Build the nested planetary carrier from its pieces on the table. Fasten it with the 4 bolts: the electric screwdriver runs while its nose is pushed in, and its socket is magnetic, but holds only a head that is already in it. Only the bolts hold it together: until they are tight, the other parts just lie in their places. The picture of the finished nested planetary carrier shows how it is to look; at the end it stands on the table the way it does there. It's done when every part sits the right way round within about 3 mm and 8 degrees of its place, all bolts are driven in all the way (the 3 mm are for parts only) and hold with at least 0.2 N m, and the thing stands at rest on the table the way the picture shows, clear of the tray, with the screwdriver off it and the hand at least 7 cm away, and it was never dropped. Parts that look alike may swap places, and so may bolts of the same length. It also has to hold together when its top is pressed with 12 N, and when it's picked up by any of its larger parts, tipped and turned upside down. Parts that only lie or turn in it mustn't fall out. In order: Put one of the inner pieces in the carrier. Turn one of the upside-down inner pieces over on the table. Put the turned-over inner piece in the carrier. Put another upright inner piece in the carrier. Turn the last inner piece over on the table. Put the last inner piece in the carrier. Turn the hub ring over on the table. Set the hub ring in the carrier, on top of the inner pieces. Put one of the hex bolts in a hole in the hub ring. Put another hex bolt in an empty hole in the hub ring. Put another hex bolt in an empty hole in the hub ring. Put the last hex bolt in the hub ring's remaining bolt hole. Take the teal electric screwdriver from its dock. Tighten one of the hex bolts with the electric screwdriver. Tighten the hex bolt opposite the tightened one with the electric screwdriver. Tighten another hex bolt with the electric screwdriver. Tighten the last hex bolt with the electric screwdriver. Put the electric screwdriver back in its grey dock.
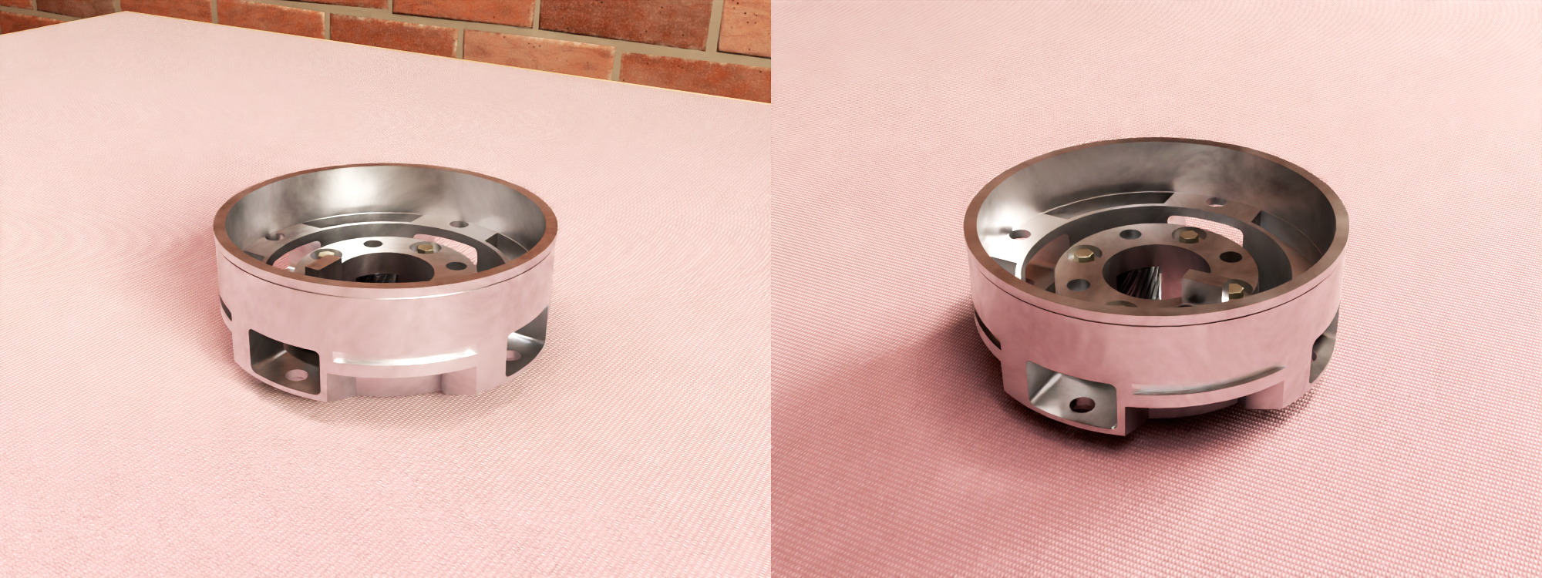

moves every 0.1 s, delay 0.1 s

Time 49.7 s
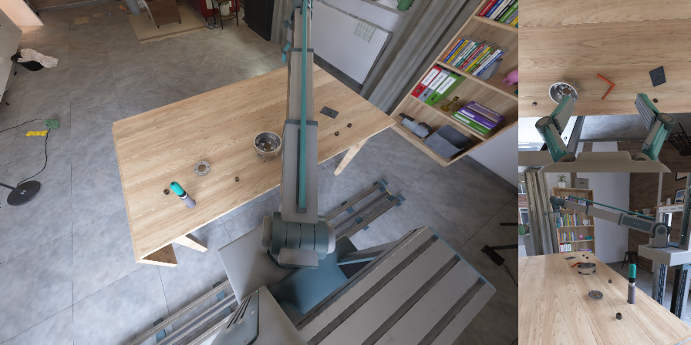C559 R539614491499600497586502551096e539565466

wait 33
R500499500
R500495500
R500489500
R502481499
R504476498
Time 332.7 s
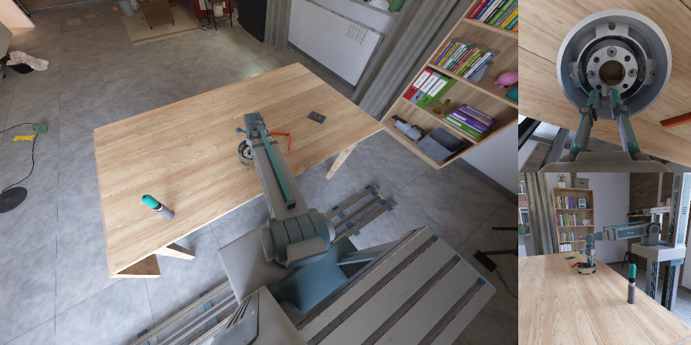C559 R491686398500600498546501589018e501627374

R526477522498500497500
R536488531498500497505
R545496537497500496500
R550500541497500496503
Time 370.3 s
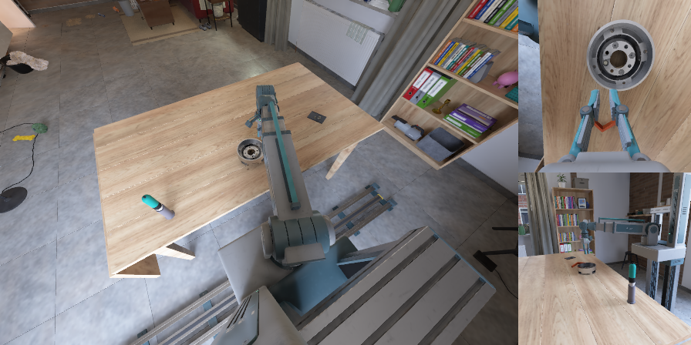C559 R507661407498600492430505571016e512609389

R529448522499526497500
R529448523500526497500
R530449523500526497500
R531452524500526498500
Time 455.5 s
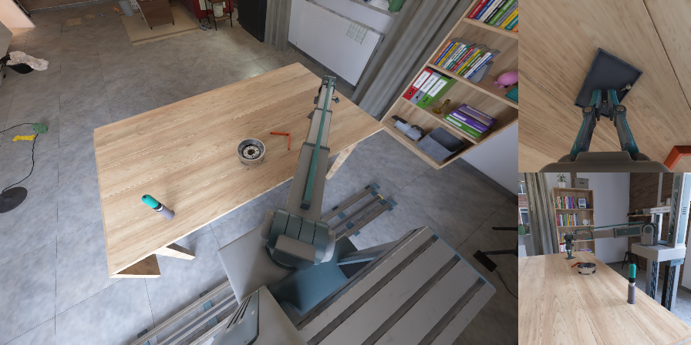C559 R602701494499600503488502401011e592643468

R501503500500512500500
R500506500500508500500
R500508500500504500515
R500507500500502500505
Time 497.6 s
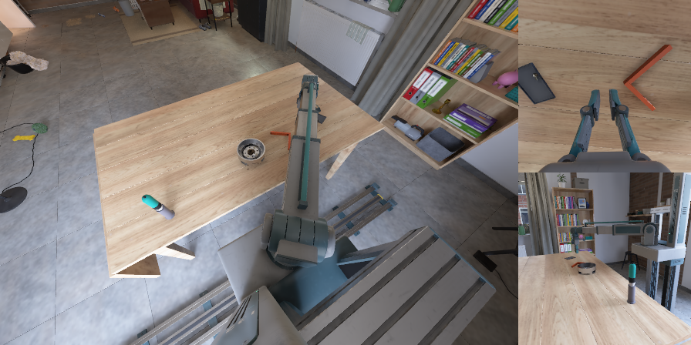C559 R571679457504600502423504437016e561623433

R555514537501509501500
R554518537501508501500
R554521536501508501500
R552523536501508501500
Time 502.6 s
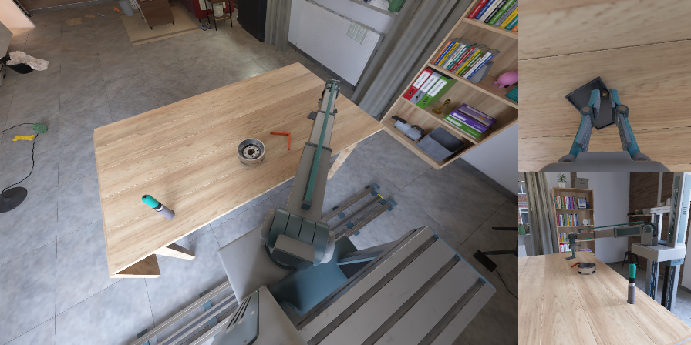C559 R606700481502600502412503453016e594642458

R500506500
R500505500
R500505500
R500504500
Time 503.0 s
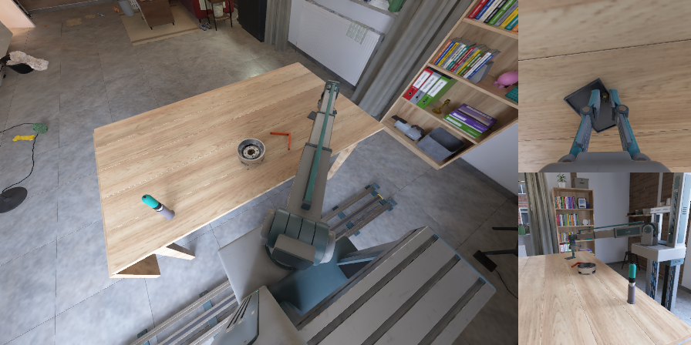C559 R606702481502600502412503453016e594644458

R500504500
hold
R500503500
R500503500
R500500500500500500484
hold
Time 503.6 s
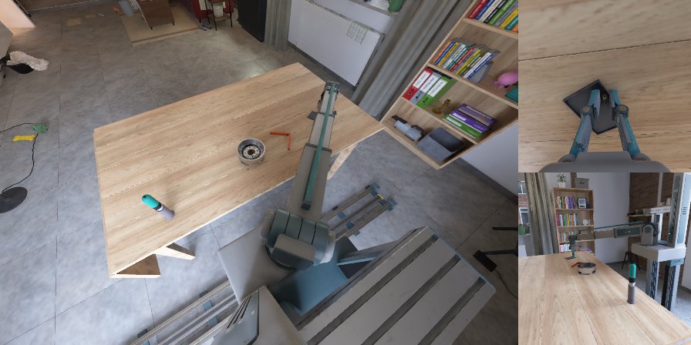C559 R606703481502600503412503453016e594644458

hold
hold
hold
hold
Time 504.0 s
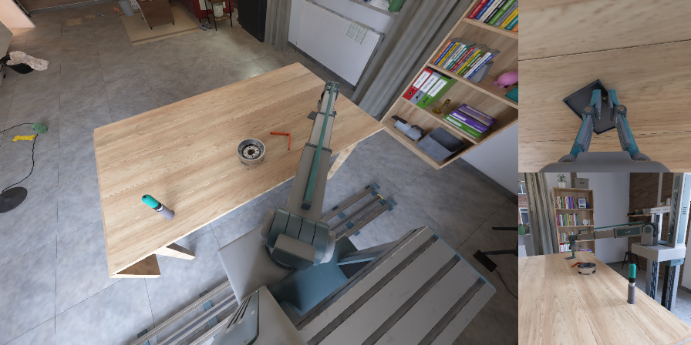C559 R606703481502600503412503453011e594644458

hold
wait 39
R500497500
R500494500500499500500
R500493501500497500500
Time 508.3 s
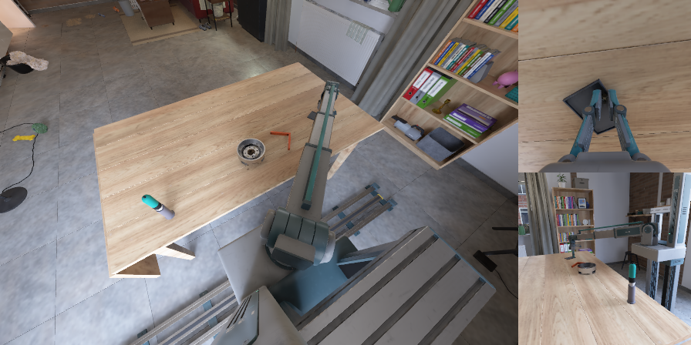C559 R606702481502600503412503453011e594644458

R501495503500494500500
R503497505500490500500
R504499506500487500500
R506500506500483500500
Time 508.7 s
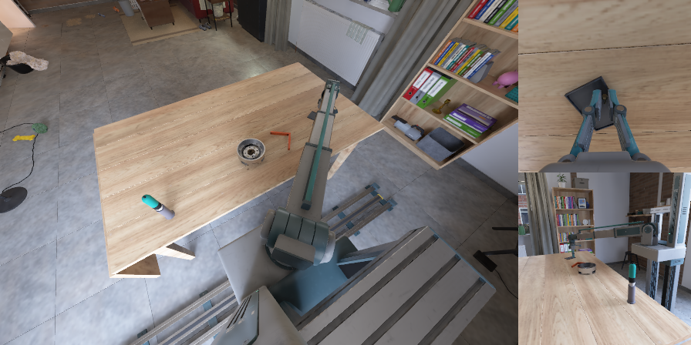C559 R607701482501600503417503445011e595643459

R506500507500481500500
R506500507500480500500
R505500507500482500500
R505500506500485500500
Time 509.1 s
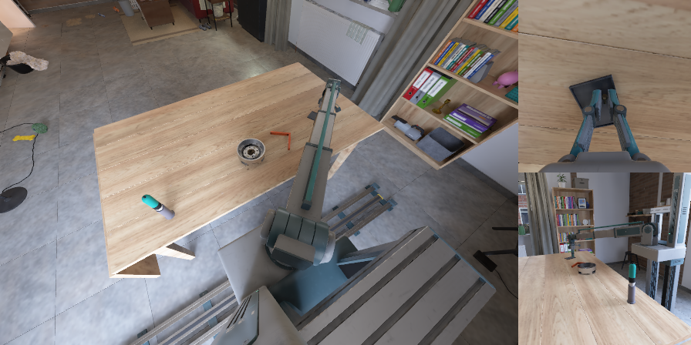C559 R608701485501600503430503429011e597643461

R504501505500488500500
R503504503500492500500
R502506502500495500514
R501506501500497500505
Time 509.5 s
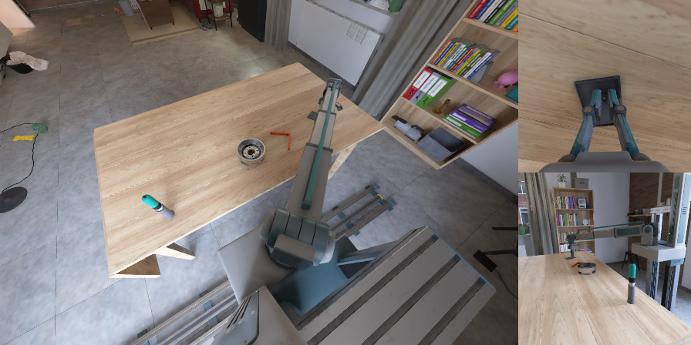C559 R609702487500600503438503421011e598643462

R500504500500499500500
hold
hold
hold
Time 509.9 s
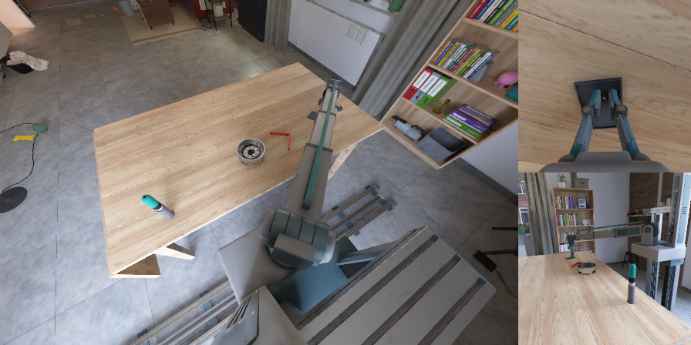C559 R609703487500600503439503421016e598644462

hold
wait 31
R500497500
R500492500
R500489500501500502500
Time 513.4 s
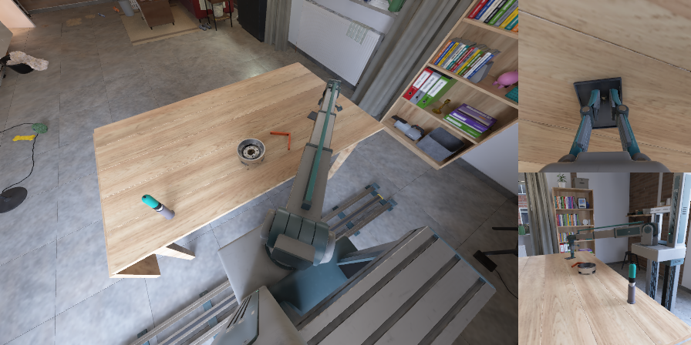C559 R609702487500600503439502421016e598644462

R500488500503500504500
R501491500506500507500
R501494500508500510500
R500498500511499513500
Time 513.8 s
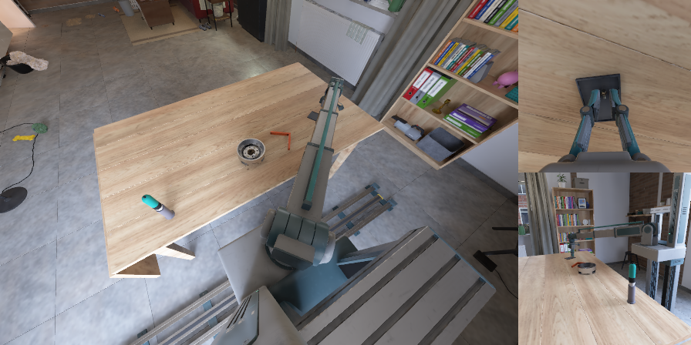C559 R609699486494600508439503421016e601641460

R500500500513499516500
R500501500514499518500
R501501500515500519500
R501501500515500520500
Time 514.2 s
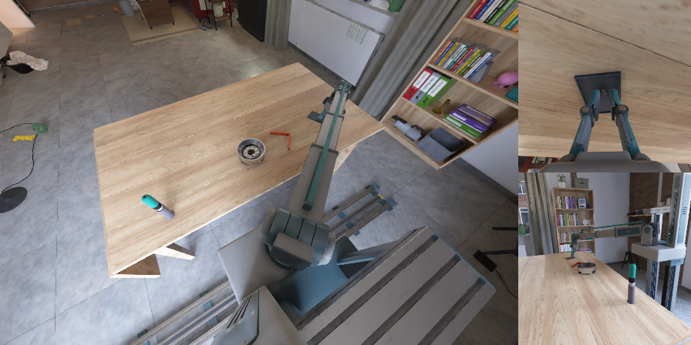C559 R610700486476595522439502421016e610643453

R501500500516500519500
R501500500516499519500
R501500500516499519500
R501500500516499519500
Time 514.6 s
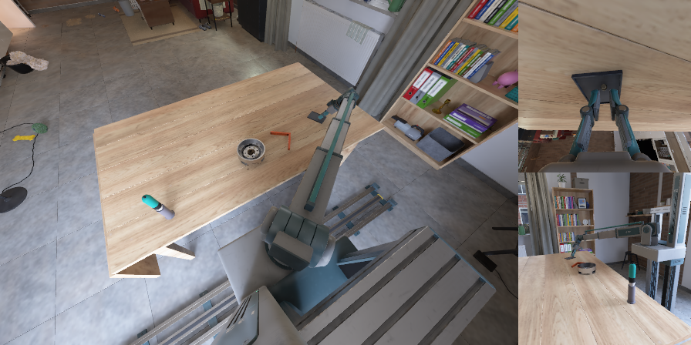C559 R610700486457582536439503421016e620649445

R501500500516500519500
R501500499515500519500
R501499499515500519504
R502500499514500518500
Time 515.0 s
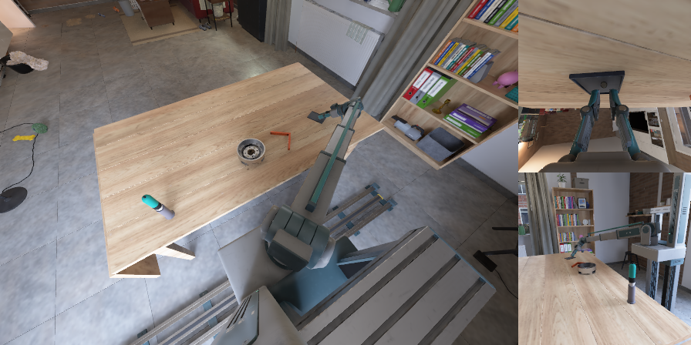C559 R610701486441564549439503421016e628658438

R501500500513500516500
R502500500510500512497
R501500499507499508500
R500500500504499505500
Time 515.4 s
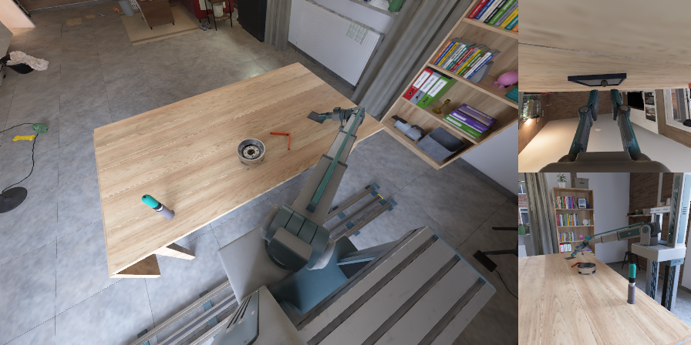C559 R610701486432548555438503421020e633666435

R500499500502500503500
hold
hold
hold
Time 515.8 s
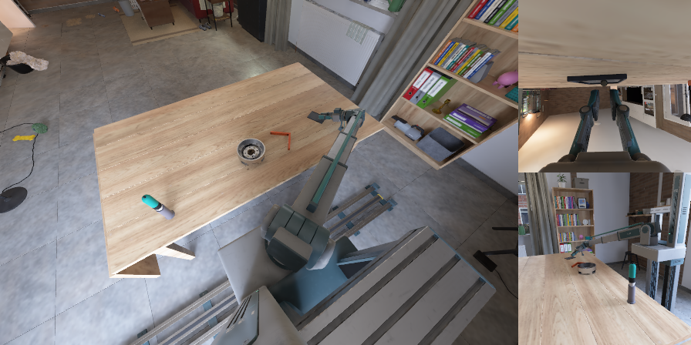C559 R610701486431546556438503421018e634668435

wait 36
R500501500
R500503500
R500505500
R500506500500501500500
R500507500
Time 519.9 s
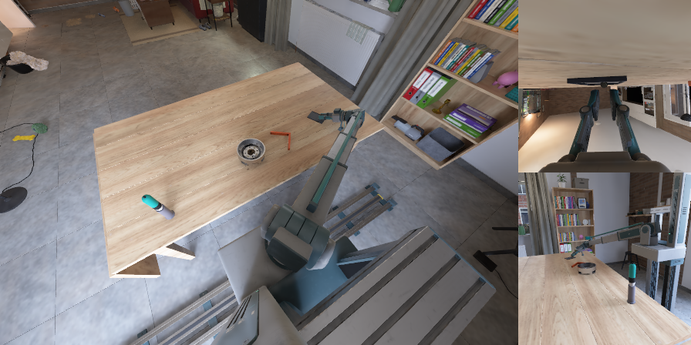C559 R610702486431546556438503422018e634669435

R500507500
R500507500500501500500
R500506500
R500505500
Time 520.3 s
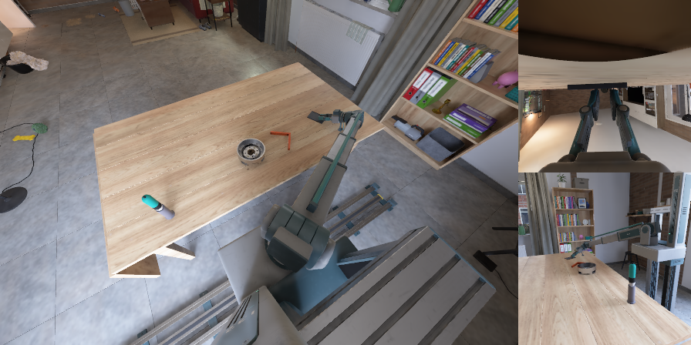C559 R610705486432546557437503422018e633671434

hold
R501503500
R501503500
R501503500
